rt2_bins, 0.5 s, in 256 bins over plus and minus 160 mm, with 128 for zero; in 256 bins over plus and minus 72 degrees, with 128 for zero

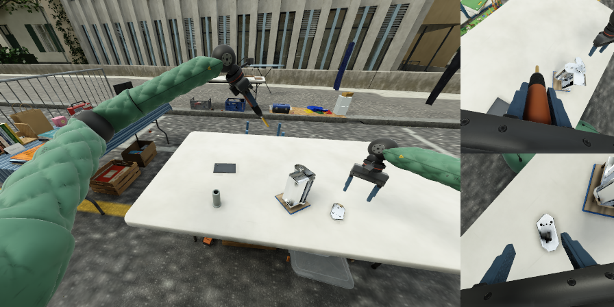R 680 -472 152, -26 17 -95, 54 84 0, 76. L 844 9 480, 27 -55 -79, -90 -43 0, 29. Base. Camera 152 9 674, 82 12 -56, 14 -99 0

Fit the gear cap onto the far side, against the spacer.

0 142 132 79 117 111 131 80 128 128 128 128 128 128 255 128 128 128
